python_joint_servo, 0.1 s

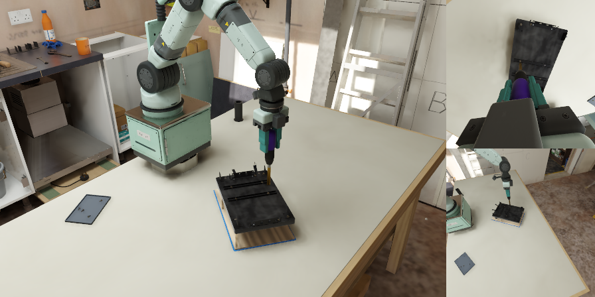R joints -1 32 -2 100 2 48 14, 487 -29 257, -1 0 -100, -26 -97 0, 34. Camera 1074 -875 838, -59 64 -50, 75 66 -3
arm.servo_j([-0.021, 0.557, -0.030, 1.753, 0.030, 0.843, 0.244])
arm.gripper.move(0.034)

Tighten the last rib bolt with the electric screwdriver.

arm.servo_j([-0.021, 0.564, -0.030, 1.757, 0.030, 0.832, 0.244])
arm.gripper.move(0.025)
